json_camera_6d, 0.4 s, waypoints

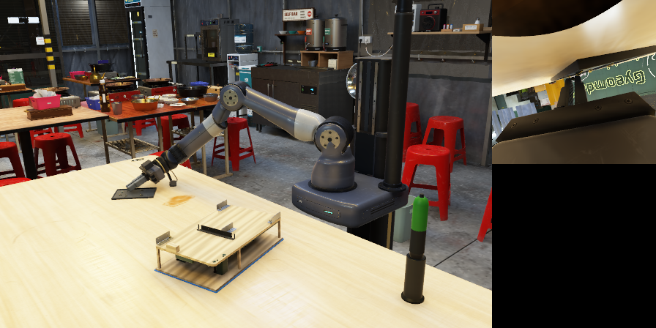R -424 85 1659, -75 56 -35, 55 23 -80, 6. Base. Camera 1332, -3 -96 -29
{"arm": {"position": [-0.424, 0.085, 1.659], "rotation": [0.371, 0.794, 0.483, 0.548, 0.233, -0.803], "gripper": 0.006}, "base": [0.000, 0.000, 0.000]}

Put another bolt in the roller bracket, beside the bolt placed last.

{"arm": {"position": [-0.383, 0.084, 1.545], "rotation": [0.263, 0.508, 0.820, 0.693, 0.492, -0.527], "gripper": 0.000}, "base": [0.000, 0.000, 0.000]}
